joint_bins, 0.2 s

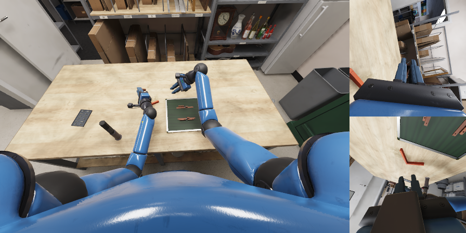R joints -5 37 80 42 -101 83, 649 -25 212, 11 66 -74, -88 -29 -38, 20. L joints -15 6 100 -62 -44 -55, 662 202 212, 91 39 -11, 25 -34 91, 13. Torso joints 636. Base. Camera 98 -4 786, 52 -3 -86, -6 -100 0

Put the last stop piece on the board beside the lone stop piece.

117 150 98 121 122 176 54 114 123 121 105 147 133 0 128 128 128 128
